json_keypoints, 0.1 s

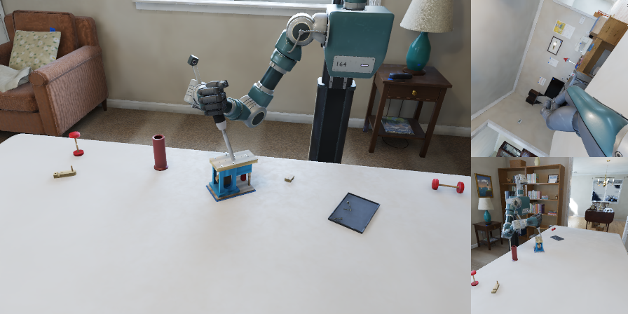R 506 -335 322, 34 89 30, 92 -37 6, 0, tips 35 65 102, 20 41 65, 5 39 66, -10 34 66, -21 30 63. Base. Camera 1397 -197 662, -85 -12 -51, -15 99 1
{"arm": {"points": [465.1, -442.1, 286.1, 496.8, -331.3, 321.0, 515.3, -338.8, 322.3], "thumb": [35.1, 65.3, 102.2], "index": [20.5, 41.1, 65.4], "middle": [5.5, 39.4, 66.2], "ring": [-9.5, 34.4, 65.6], "little": [-21.2, 29.9, 63.1]}, "base": [0.0, 0.0, 0.000]}

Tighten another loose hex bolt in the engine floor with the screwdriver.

{"arm": {"points": [455.6, -442.3, 291.1, 487.3, -331.4, 325.6, 505.8, -338.8, 326.9], "thumb": [34.3, 67.8, 100.5], "index": [21.1, 46.1, 55.4], "middle": [5.4, 44.4, 53.3], "ring": [-10.3, 39.5, 46.7], "little": [-22.6, 41.0, 47.6]}}
